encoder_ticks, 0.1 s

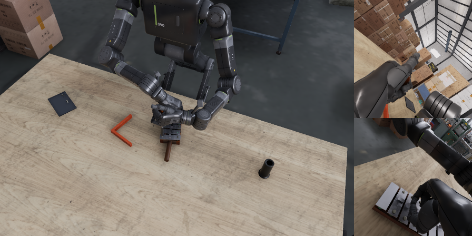R joints 56 1 -69 80 73 -71 -40, 375 159 56, 0 0 -100, -28 96 0, 0, tips 17 39 106, 20 50 107, 6 44 65, -10 43 57, -22 41 52. L joints 22 24 -11 87 124 -56 7, 490 109 225, -25 -95 18, -97 23 -10, 0, tips 69 -94 79, 22 -33 69, 5 -29 61, -12 -28 58, -29 -50 72. Torso joints 283. Base. Camera 1167 517 1083, -58 -25 -77, -40 91 1
2690,2064,1263,2960,2884,1245,1591,0,17,39,106,20,50,107,6,44,65,-10,43,57,-22,41,52,2294,2326,1917,3042,3456,1411,2132,0,69,-94,79,22,-33,69,5,-29,61,-12,-28,58,-29,-50,72,283,0,0,2048

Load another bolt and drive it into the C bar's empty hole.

2690,2064,1263,2961,2883,1245,1591,0,18,42,104,21,47,105,6,45,65,-10,42,57,-21,40,53,2296,2326,1916,3037,3455,1409,2129,0,64,-96,80,22,-35,64,5,-33,58,-12,-30,54,-29,-50,72,283,0,0,2048
